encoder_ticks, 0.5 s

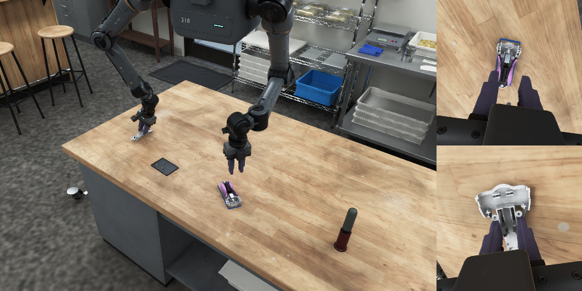R joints 8 52 -111 84 3 -50 -73, -23 -423 30, -3 -35 -94, 8 93 -35, 23. L joints -29 3 2 115 -41 -85 83, 244 219 201, 0 0 -100, 68 -73 0, 30. Torso joints 694. Base. Camera 1221 581 1077, -73 -33 -59, -42 91 2
2144,2644,780,2998,2085,1474,1221,23,1719,2077,2074,3359,1583,1082,2991,30,694,0,0,2048

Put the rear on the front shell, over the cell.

2144,2644,780,2998,2085,1474,1221,19,1719,2077,2074,3359,1583,1082,2991,30,694,0,0,2048
